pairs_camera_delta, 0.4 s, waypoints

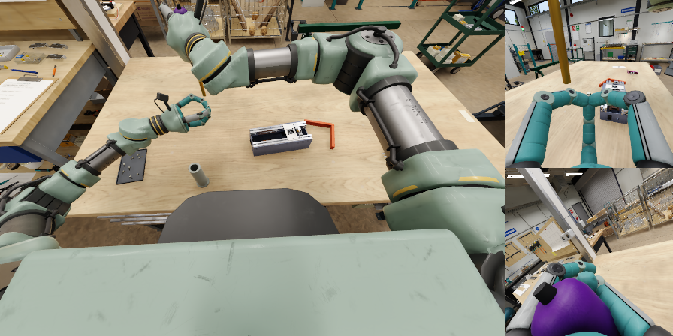R -198 -367 418, -54 -75 39, 37 20 91, 12, tips 0 3 136, -13 -8 58, 20 -14 86. L -139 -198 555, 90 -40 20, 39 48 -78, 0, tips 0 8 132, 7 -4 132, -6 -4 131. Base. Camera 580, 0 -49 -87

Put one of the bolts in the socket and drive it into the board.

R: position x=+12 y=+25 z=-3 rotation rx=-0.9 ry=+0.9 rz=-0.5 grip=-12 thumb thumb_x=+0 thumb_y=+3 thumb_z=-2 index index_x=+27 index_y=+19 index_z=-38 middle middle_x=-41 middle_y=+14 middle_z=-64 | L: position x=+0 y=+0 z=+0 thumb thumb_x=+0 thumb_y=-2 thumb_z=-1 index index_x=-4 index_y=+2 index_z=-3 middle middle_x=+3 middle_y=+1 middle_z=-2 | base forward=+0 left=+0 turn_left=+0.0
